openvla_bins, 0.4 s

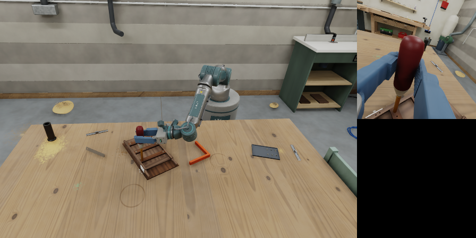R -196 72 1138, -98 5 18, 12 -56 82, 32. Base. Camera 1654, 3 -82 -56

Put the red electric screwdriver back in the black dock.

115 127 129 126 140 110 64 128 128 128
